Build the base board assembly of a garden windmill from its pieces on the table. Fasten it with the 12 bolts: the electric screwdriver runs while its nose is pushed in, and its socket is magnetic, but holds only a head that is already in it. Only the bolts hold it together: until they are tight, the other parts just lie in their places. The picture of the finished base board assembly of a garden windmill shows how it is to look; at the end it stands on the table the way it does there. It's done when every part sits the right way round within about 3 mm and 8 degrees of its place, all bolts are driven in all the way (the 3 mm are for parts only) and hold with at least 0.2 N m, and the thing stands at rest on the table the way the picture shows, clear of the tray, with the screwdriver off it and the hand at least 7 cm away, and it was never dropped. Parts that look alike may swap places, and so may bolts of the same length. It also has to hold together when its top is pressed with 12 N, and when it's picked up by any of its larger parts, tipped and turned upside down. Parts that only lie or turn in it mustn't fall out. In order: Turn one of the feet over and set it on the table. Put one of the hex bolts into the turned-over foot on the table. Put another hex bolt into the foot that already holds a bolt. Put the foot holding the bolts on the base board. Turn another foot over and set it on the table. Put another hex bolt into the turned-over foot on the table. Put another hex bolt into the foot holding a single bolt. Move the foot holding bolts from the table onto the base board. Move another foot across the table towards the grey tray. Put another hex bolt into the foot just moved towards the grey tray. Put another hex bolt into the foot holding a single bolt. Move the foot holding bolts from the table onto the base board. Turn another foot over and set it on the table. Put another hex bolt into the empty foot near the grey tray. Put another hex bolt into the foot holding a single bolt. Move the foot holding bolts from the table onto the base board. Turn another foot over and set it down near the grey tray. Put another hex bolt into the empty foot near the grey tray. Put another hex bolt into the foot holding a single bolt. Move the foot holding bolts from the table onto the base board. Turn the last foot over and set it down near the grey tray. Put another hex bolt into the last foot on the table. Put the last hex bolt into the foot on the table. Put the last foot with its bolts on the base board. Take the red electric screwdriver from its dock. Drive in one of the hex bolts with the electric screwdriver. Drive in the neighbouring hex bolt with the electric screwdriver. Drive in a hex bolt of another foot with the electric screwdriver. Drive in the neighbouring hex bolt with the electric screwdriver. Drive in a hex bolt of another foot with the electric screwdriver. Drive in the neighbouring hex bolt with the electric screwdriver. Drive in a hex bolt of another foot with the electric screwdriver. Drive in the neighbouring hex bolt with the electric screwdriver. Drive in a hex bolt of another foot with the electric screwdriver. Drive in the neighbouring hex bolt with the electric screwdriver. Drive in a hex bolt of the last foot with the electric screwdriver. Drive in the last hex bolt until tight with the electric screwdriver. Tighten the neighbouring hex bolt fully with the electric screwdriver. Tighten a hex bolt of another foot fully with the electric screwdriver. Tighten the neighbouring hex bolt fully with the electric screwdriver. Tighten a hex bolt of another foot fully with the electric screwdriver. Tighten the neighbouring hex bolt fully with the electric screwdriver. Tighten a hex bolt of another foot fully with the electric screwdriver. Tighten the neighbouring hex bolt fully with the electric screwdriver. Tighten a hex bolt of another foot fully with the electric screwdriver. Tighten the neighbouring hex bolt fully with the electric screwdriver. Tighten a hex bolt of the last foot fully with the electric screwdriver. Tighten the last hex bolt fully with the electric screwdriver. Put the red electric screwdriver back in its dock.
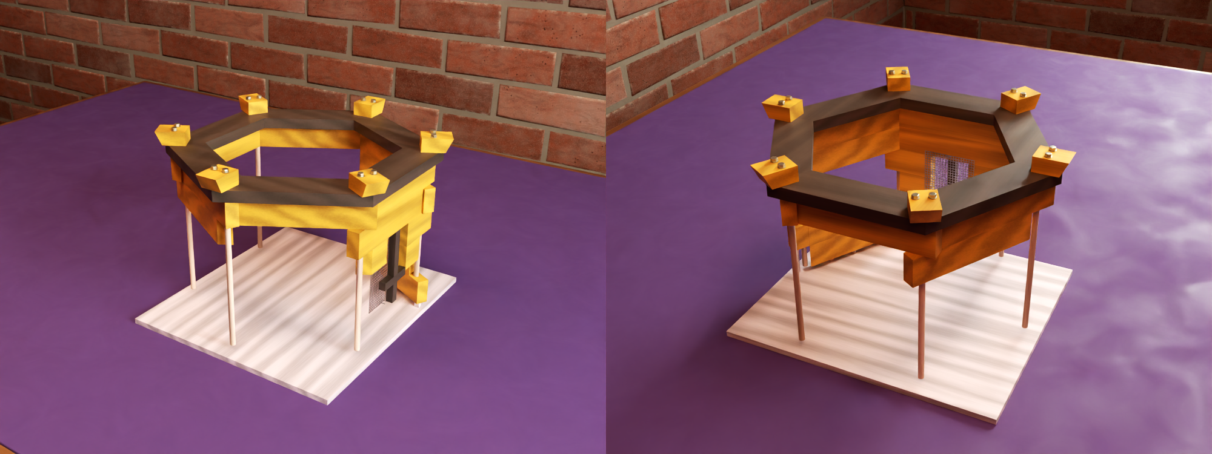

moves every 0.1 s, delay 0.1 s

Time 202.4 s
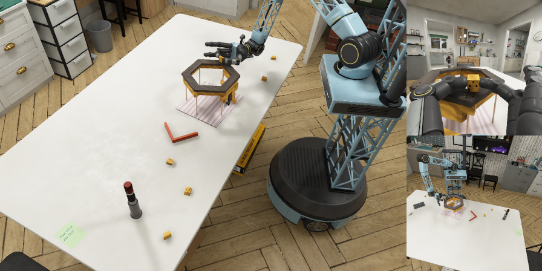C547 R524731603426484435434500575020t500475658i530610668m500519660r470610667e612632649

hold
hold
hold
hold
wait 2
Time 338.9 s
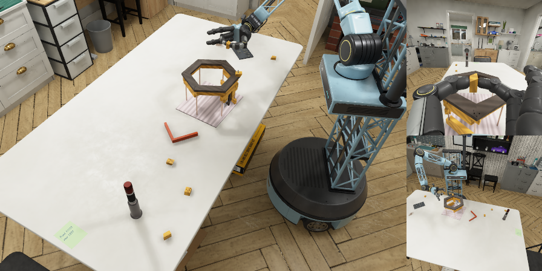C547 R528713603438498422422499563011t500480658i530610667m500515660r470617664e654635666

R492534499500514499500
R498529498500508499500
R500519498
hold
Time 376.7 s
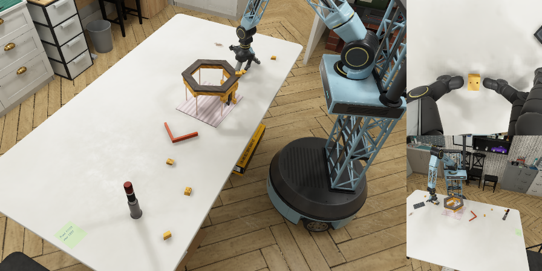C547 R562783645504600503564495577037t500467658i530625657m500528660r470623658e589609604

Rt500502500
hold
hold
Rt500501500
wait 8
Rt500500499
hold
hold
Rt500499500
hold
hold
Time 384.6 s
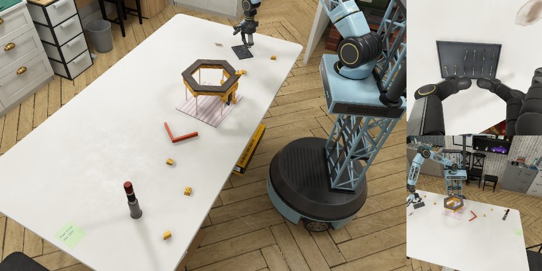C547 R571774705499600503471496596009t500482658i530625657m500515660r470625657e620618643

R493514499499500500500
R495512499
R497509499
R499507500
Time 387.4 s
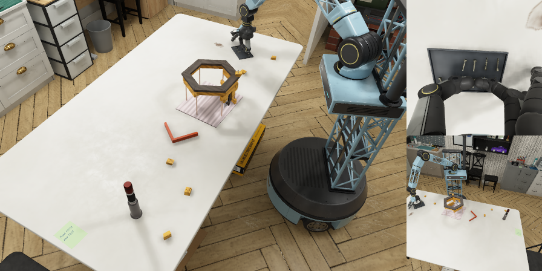C547 R569783705499600502471498596000t500487658i530619661m500510660r470619662e616624646

Rt500502499i500495504
R500498500t500503498i500495503m500495497r500495503
R500494499i500494504r500495503
R500490499r500494504
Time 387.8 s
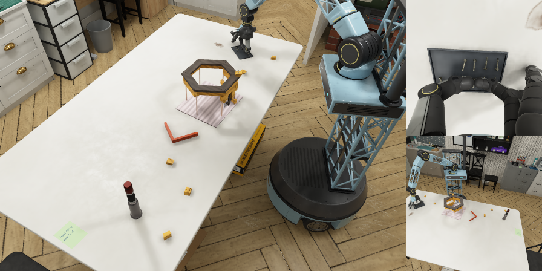C547 R569782705499600502471498596000t500487658i530612667m500510660r470613666e616624646

R500488500t500504498i500493504r500492505
R500491500499500499500r500492505
R500496500i500494503
Ri500495503r500495502
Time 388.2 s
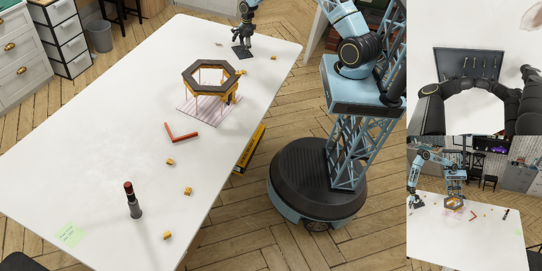C547 R569778705500600501471498596000t500487658i530604671m500510660r470605671e617622645

Rr500496502
hold
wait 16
R500498500
R501491500m500495498
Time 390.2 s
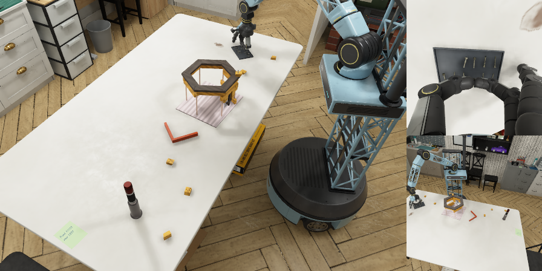C547 R569778705500600501471499596000t500487658i530600674m500510660r470600674e617622645

R501482498500497501500
R501472492500493501500
R501468482500489500500
R499473467500484500500
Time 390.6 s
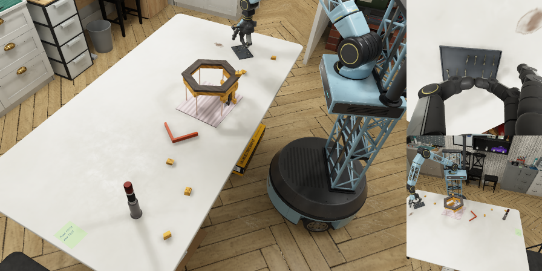C547 R569770703499600502464498593000t500487658i530600674m500510660r470600674e621614641

R497483458499482502500
R498492465496485505500
R499498477494489508500
R500501485493492509500e534502519
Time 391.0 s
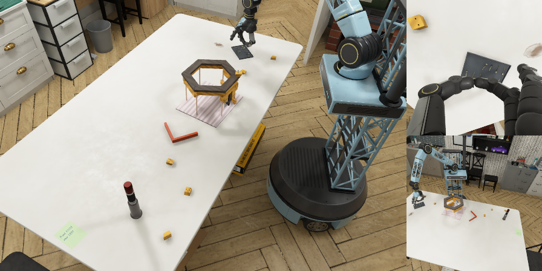C547 R568763689495600500446497584000t500487658i530600674m500510660r470600674e625607637

R499501486493493509500
R500502486493494509500
R500502487493495509500
R501503488492495509500
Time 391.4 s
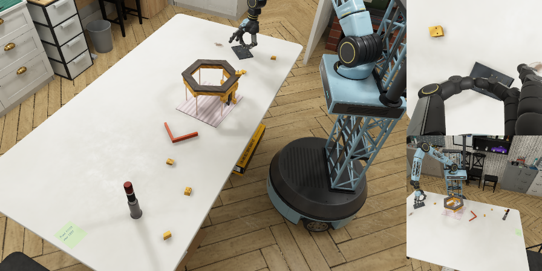C547 R567764682484598490437497578000t500487658i530600674m500510660r470600674e638607643

R500503489492495509500
R500503490492495509500
R500501490492496509500
R501502490491496509500
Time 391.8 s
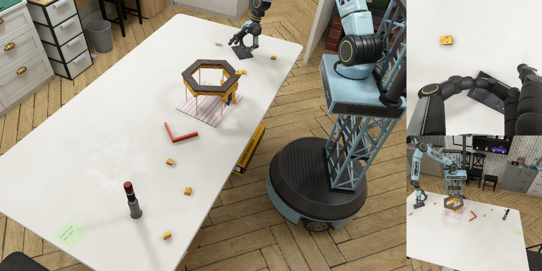C547 R567764677473594479431497573000t500488658i530600674m500510660r470600674e650612651

R500503490491496509500
R500504490491496509500
R501504490491496509500
R501503489490496510500
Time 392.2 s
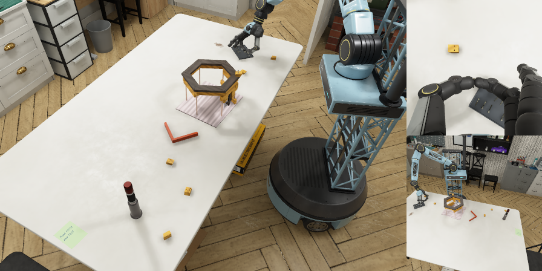C547 R567765672464587467427496569000t500488658i530600674m500510660r470600674e662621659

R500504488489496510500
R500504487489496510500
R499504486488497510500
R500504487488498511500e531544518
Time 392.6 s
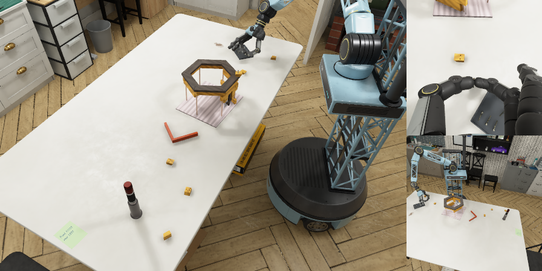C547 R566766667455576453424495565000t500488658i530600674m500510660r470600674e674633667

R499505486487499511500
R499505483487499512500
R498506481486499512500
R499507479485499513500
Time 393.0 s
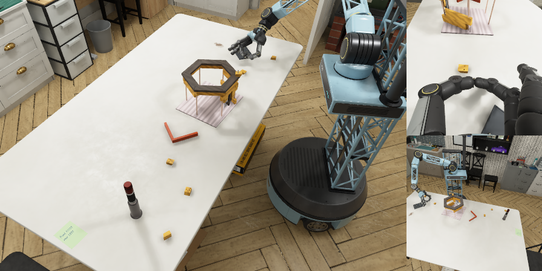C547 R566768660446559440423494563000t500488658i530600674m500510660r470600674e686651673

R500509477484499514500
R499510472484499514500
R498511472486499512500
R498512478491499508500
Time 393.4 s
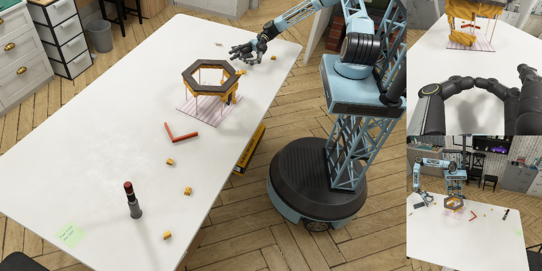C547 R565771650438533429423493563000t500488658i530600674m500510660r470600674e696676677

R499511487496500504500
R500506494498500501500
hold
hold
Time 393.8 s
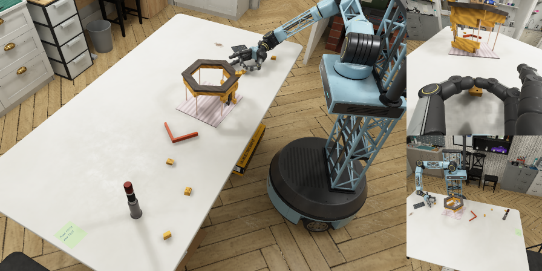C547 R564774644436522426423492564000t500488658i530600674m500510660r470600674e698688677

hold
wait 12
Rm500494497
hold
hold
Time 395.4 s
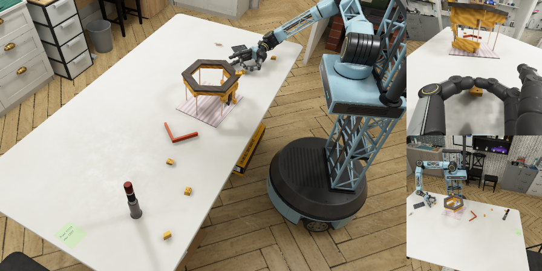C547 R564774644437522426423493564000t500488658i530600674m500510660r470600674e698688677

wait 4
R499500500
R497501500
R495501500501500501500
R495500500
R495500500
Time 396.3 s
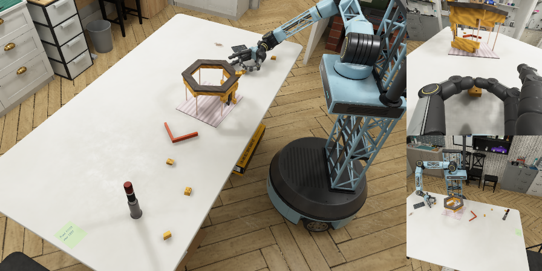C547 R563775644437522426423492563000t500488658i530600674m500510660r470600674e697689677

R495500500
R496501500
R498502500
hold
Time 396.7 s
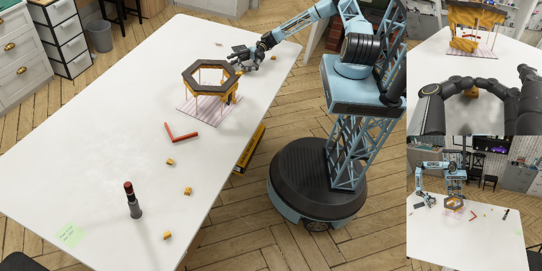C547 R561775644437522426423491563000t500488658i530600674m500510660r470600674e696689677

R500501499
hold
hold
R500500500
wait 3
R499500500
hold
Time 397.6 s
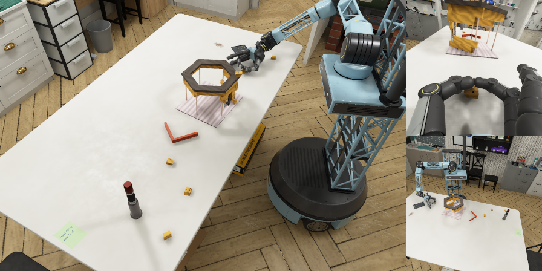C547 R561775644436522426423491563000t500488658i530600674m500510660r470600674e695690677

R499500499
hold
R499501499
hold
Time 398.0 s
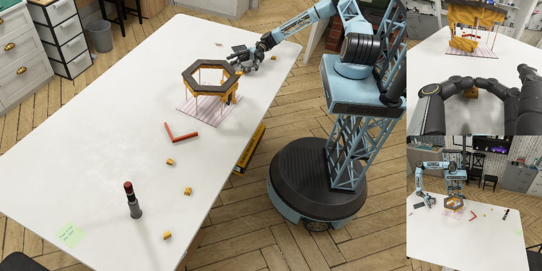C547 R561775644436522426423491563000t500488658i530600674m500510660r470600674e695690677

hold
hold
hold
hold
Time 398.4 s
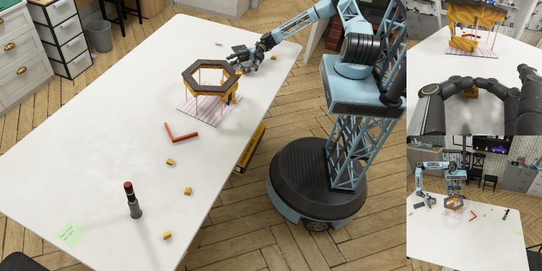C547 R560776644436522426423491563000t500488658i530600674m500510660r470600674e695690677

hold
R499501500
R499501499
hold
hold
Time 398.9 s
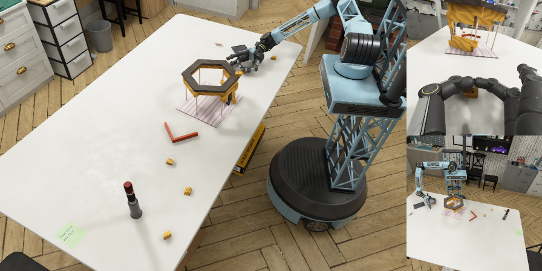C547 R560776643436522426423491563000t500488658i530600674m500510660r470600674e695690677

hold
hold
R500500500
hold
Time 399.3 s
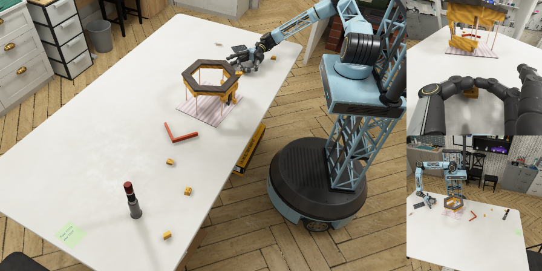C547 R560776643436522426423491563000t500488658i530600674m500510660r470600674e695690677

hold
R501501500
R500501501
R499500501
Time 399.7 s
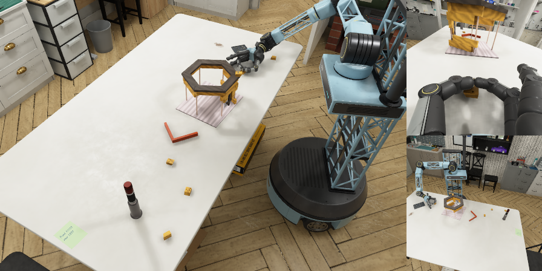C547 R560776644436522426423491563000t500488658i530600674m500510660r470600674e695691677

hold
hold
R500500499
hold
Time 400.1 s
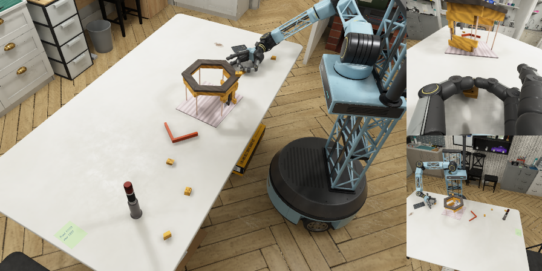C547 R560776644436522426423491563000t500488658i530600674m500510660r470600674e694690677

R500501499
hold
R500501500
R500501500
